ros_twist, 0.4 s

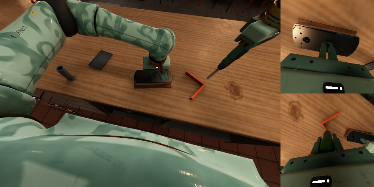R 499 -254 226, 0 1 -100, -63 78 0, 35. L 475 13 71, 12 2 -99, -22 97 -1, 7. Base. Camera 171 13 485, 40 9 -91, 23 -97 0

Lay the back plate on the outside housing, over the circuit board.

right_twist: {linear: {x: 0.000, y: 0.000, z: 0.000}, angular: {x: 0.00, y: 0.00, z: 0.00}}
right_gripper: {position: 0.025}
left_twist: {linear: {x: -0.005, y: -0.006, z: -0.003}, angular: {x: 0.00, y: 0.00, z: 0.00}}
left_gripper: {position: 0.000}
cmd_vel: {linear: {x: 0.000, y: 0.000}, angular: {z: 0.000}}
